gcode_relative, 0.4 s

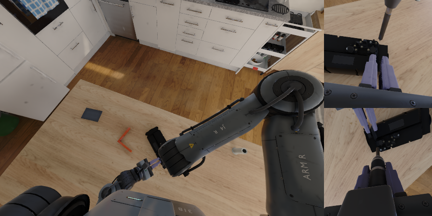R 204 -35 246, 1 1 -100, 85 53 1, 30. L 159 27 122, 49 -63 -61, -79 -61 0, 11. Base. Head 10 68. Camera 216 10 861, 37 7 -93, 18 -98 0

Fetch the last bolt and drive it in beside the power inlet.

T1 G91 G1 X-0.9 Y-2.8 Z-26.9 A0.6 B-0.4 C0.0 S1.1
T2 G91 G1 X-0.4 Y0.6 Z-0.6
